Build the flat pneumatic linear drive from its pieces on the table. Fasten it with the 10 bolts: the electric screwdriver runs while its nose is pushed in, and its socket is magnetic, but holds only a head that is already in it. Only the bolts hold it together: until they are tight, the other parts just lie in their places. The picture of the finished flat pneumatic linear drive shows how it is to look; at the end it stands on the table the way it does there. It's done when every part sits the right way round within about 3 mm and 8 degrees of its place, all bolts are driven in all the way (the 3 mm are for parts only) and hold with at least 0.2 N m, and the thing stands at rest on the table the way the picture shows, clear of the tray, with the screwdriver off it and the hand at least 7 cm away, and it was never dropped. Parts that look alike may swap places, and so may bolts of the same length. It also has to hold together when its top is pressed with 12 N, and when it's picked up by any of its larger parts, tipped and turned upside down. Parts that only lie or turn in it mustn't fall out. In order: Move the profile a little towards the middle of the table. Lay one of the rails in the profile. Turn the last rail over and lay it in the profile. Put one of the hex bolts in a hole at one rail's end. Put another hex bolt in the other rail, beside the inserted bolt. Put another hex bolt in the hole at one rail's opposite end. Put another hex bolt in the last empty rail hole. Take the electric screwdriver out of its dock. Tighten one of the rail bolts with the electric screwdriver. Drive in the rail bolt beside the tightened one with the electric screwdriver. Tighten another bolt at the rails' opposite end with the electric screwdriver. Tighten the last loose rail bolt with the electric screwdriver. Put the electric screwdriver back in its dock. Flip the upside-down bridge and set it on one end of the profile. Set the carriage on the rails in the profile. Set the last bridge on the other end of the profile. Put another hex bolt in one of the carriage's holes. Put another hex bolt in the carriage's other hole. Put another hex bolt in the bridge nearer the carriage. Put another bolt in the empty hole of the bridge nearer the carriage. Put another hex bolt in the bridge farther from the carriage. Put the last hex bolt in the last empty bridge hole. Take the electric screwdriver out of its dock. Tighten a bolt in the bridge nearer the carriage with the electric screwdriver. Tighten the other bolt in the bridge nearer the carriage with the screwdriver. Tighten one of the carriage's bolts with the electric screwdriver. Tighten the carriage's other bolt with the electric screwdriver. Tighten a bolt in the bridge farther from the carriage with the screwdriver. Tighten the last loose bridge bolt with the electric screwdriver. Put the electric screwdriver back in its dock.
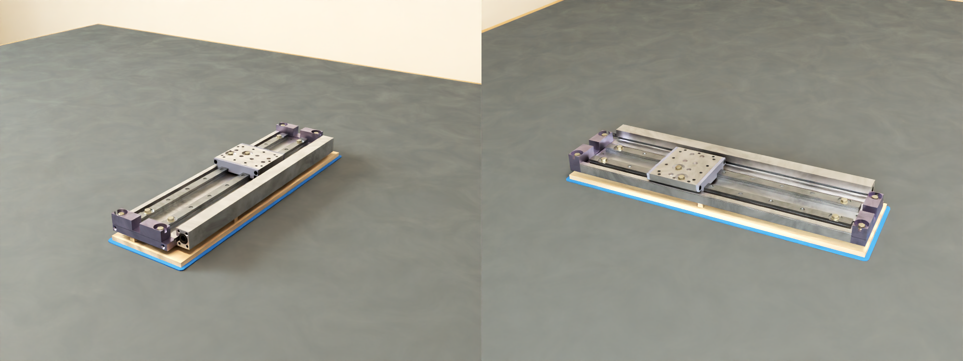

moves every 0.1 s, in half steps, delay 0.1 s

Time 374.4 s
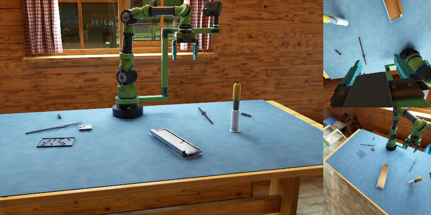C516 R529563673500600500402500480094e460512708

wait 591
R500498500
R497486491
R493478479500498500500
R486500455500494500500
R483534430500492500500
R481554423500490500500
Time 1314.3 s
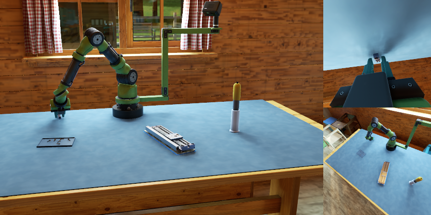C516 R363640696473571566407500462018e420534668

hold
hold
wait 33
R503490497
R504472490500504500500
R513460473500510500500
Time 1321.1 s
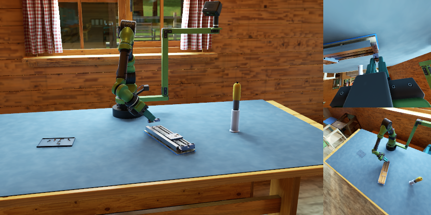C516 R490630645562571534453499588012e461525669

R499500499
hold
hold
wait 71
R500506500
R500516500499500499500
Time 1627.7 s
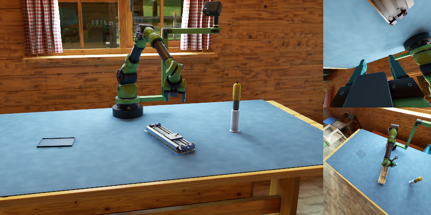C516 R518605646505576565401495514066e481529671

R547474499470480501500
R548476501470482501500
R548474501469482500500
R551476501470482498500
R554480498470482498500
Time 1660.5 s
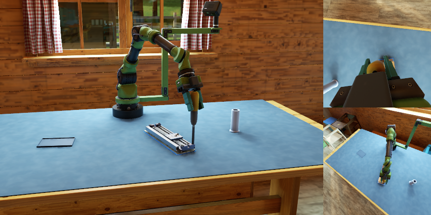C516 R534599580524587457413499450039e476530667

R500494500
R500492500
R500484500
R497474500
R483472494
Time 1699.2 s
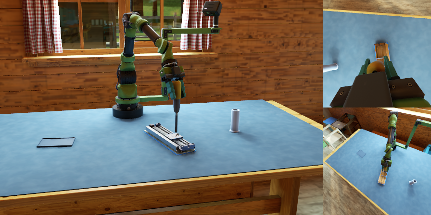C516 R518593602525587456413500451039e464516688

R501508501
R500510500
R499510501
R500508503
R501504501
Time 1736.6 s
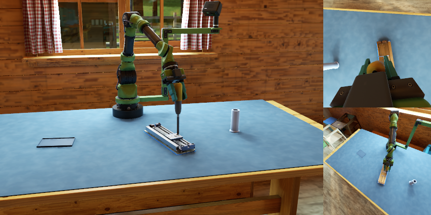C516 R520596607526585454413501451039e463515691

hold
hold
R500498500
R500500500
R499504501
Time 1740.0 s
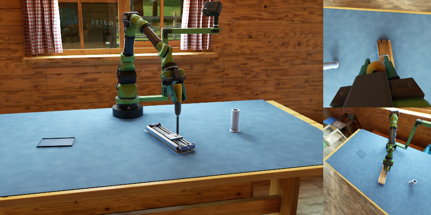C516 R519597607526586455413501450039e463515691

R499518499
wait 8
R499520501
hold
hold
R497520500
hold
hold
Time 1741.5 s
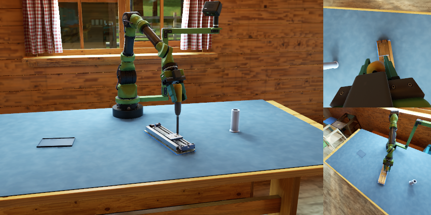C516 R519597608526585455413501450039e463515691

hold
hold
R497522500
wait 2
R499524499
hold
R500498500
R497498500
hold
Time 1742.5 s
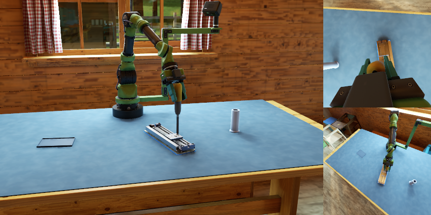C516 R519596608526585455413501451039e463515691

R500504500
hold
hold
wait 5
R497502500
R497500500
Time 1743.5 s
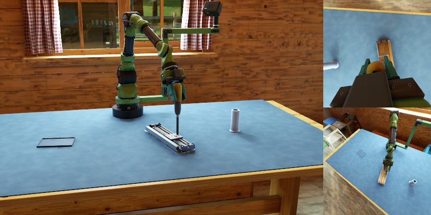C516 R519596607526585455413501450039e463515691

hold
R499498501
R500496500
hold
R500494500
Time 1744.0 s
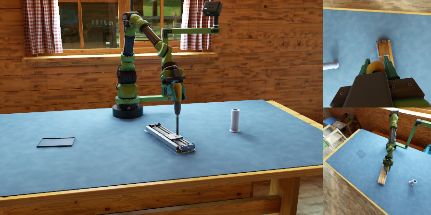C516 R519596607527585455413501451039e463515691

R500494500
hold
hold
hold
hold
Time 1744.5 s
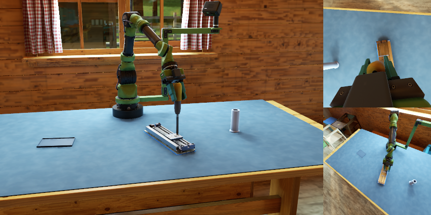C516 R519596607526585455413501451039e463515691

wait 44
R500500500
R501502499
R501502501
hold
hold
hold
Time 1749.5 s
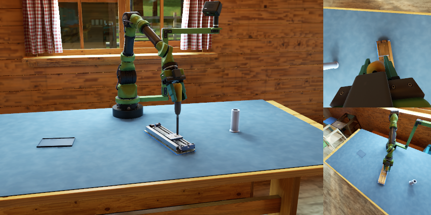C516 R519596607526585455413500451039e463515691

R499498501
hold
R499498501
hold
R497498500
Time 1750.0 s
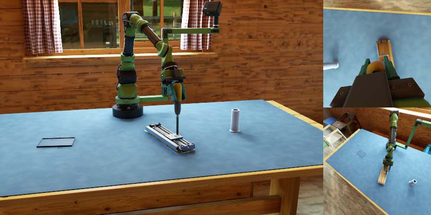C516 R519596607526585455413501450039e463515691

R499498499501500501500
hold
hold
R500500500
R501498501
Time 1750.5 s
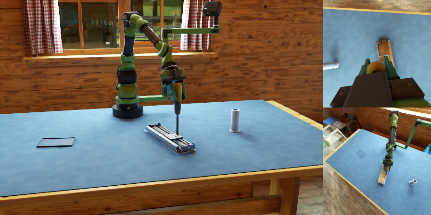C516 R519596607526585455413501451039e463515691

R500496503
R499494501
hold
hold
R500502503
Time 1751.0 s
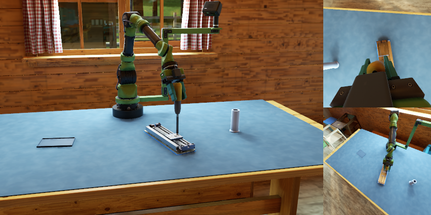C516 R519595607526585455413501451039e463515691

R500504503
R500506500
R500506500
R499508501
R499510501
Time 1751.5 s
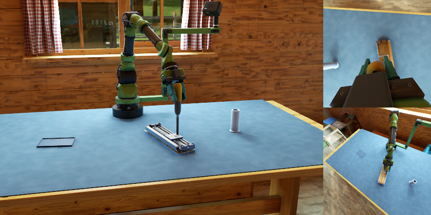C516 R519596607526585455413500450039e463515691

R500510500
R499512499
hold
R499508501
R499508501
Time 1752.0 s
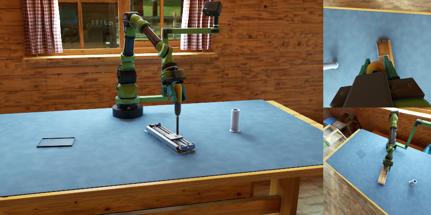C516 R519597607526585455413501450039e464515691

hold
R497510500
hold
hold
R499510501
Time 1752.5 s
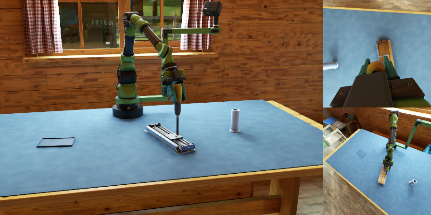C516 R519597607526585455413501450039e463515691

hold
hold
R499510501
hold
R499510501
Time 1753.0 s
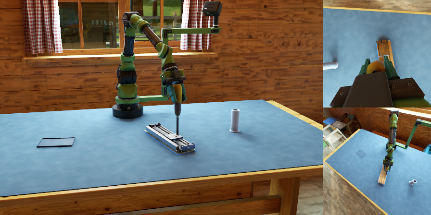C516 R519597607526585455413501450039e464515691

hold
R497510500
hold
R499512501
hold
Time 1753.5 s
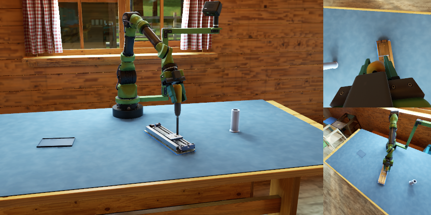C516 R519597607527585455413501450039e464515691

R499510501
hold
hold
hold
hold
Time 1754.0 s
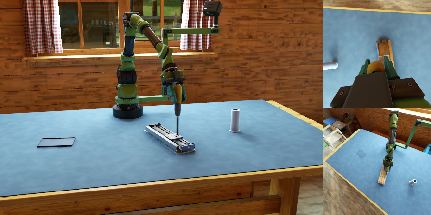C516 R519598607526585455413501450039e464515691

R499510501
hold
R499512501
hold
hold
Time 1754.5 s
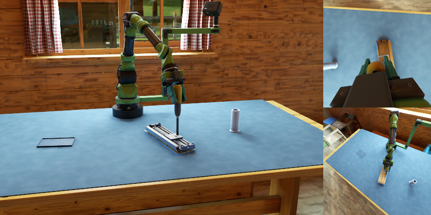C516 R519598607526585455413500450039e464515691

hold
R499510499
hold
hold
hold
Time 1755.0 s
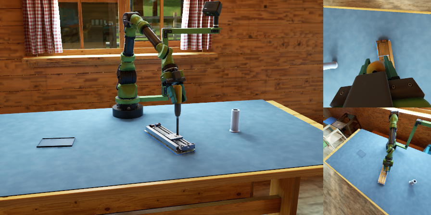C516 R519598607526585455413501450039e464515690

hold
hold
hold
R499510499
hold
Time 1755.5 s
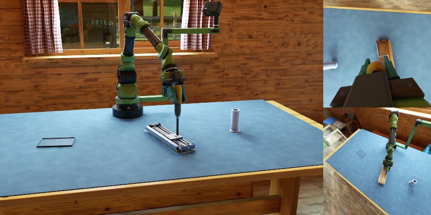C516 R519598607526585455413501450039e464515690

R497510500
hold
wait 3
R499510501
hold
hold
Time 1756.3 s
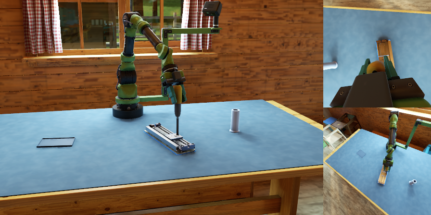C516 R519598607526585455413501450039e464515690

hold
hold
R499512501
hold
hold
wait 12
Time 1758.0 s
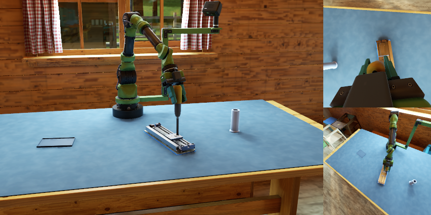C516 R519598607526585455413500450039e464515690

hold
hold
hold
hold
hold
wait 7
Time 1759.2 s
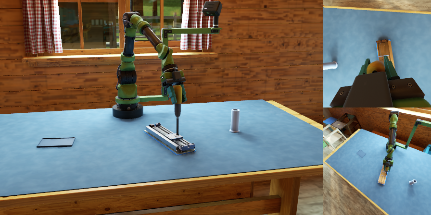C516 R519598607526585455413500450039e464515690

hold
hold
hold
hold
hold
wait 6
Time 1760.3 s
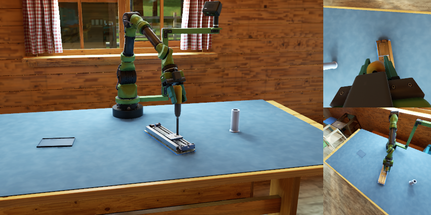C516 R519598607526585455413500450039e464515690

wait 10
R500508500
R500504500
R499500501
R497498500
R497496500
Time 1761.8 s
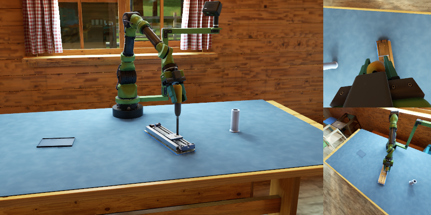C516 R519598607526585455413501450039e464515690

R497492500
R499484501
R499474504
R491472523
R477472548
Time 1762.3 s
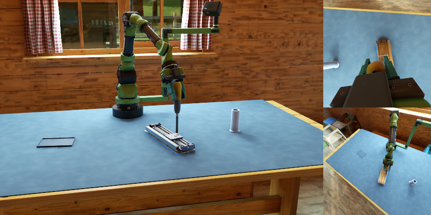C516 R519594608526586455413500451039e463515692

R465476567
R461480580
R458486586
R456492587
R458498583503500500500
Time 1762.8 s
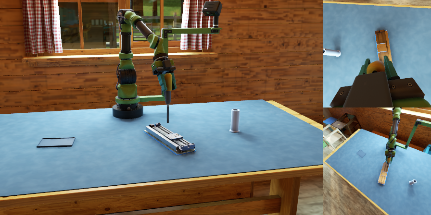C516 R508589628526585455413500451039e455512712

R464506577
R472512566
R480514548
R488510528
R496504513
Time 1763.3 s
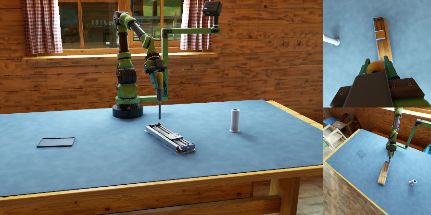C516 R499591645526586456413501451039e447515732

hold
hold
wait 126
R500500500
R500504503
R500508506
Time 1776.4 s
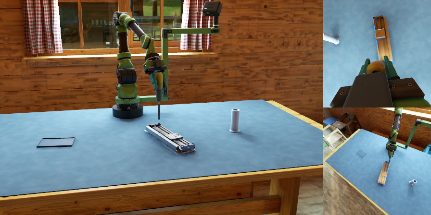C516 R499592645526586456413501451039e446516733

R498510507
R499510504
R501510501
R501508501
R500508500
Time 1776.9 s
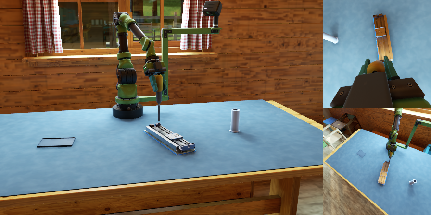C516 R499595647526586456413501451039e446516733

R500506500
R501506501
R501504501
R499506501
hold
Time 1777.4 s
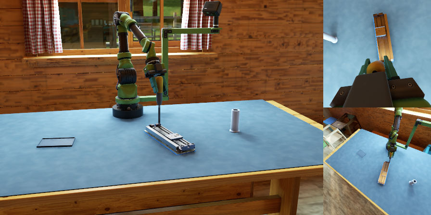C516 R499596647526586456413501451039e447515732

R500504500
hold
R499502499
R499500499
hold
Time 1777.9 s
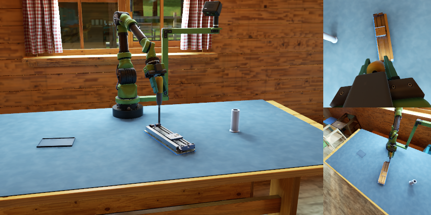C516 R499596646526586456413501451039e447515732

R501500499
hold
hold
R499502499
R499504499
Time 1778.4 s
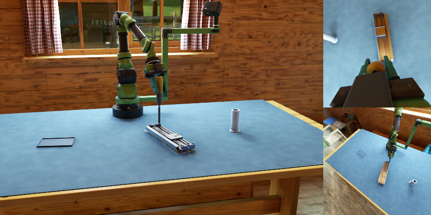C516 R499596646526586456413501451039e447515732

R500508500
R500510500
R499510501
R499512501
R499512501
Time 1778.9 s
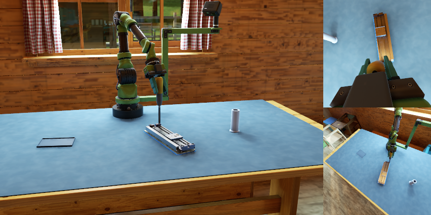C516 R499597646526586456413501450039e447515731

R499512501
R501512501
hold
R500508500
hold
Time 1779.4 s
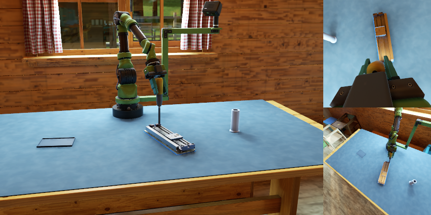C516 R499598646526586456413500451039e447515731

hold
R499508501
hold
hold
hold
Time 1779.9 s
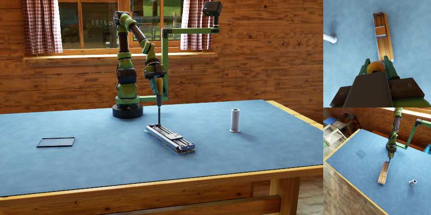C516 R499598646526586456413501450039e447515731

R500508500
hold
R499508501
R499510501
hold
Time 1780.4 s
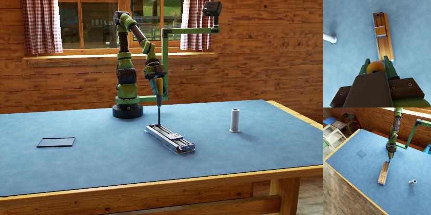C516 R499598646526586456413501451039e447515731

hold
hold
R499510501
hold
hold
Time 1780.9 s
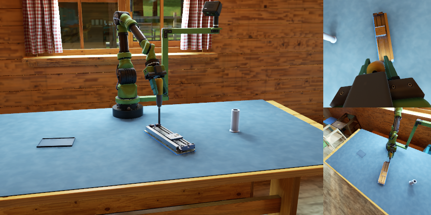C516 R499598646526586456413501450039e447515731

hold
R499510501
hold
R500510500
hold
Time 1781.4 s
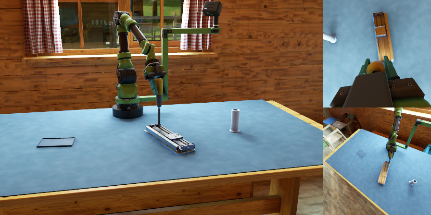C516 R499599646526586456413501450039e447515731

R499510501
R499510501
hold
hold
hold
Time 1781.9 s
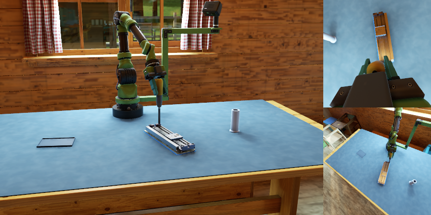C516 R499599646526586456413501450039e447515731

R500510500
hold
hold
R499510501
hold
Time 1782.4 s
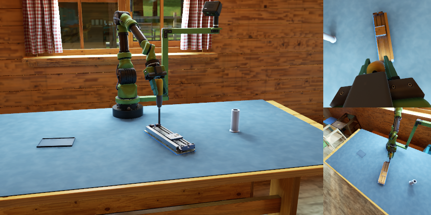C516 R499599646526586456413501451039e448515730

hold
hold
hold
R500510500
hold
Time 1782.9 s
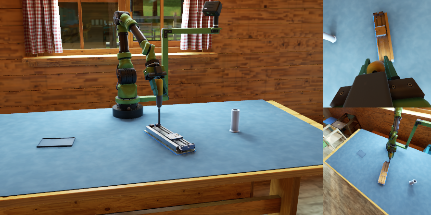C516 R499599646526586456414501449039e447515730

hold
hold
R500510503
R500512503
hold
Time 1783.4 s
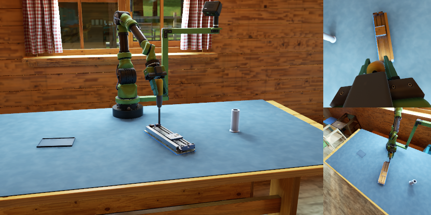C516 R499599646526586456413501450039e448515730

R499512501
hold
hold
R499514501
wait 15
R499512501
R499508501
R499504501
R500498500
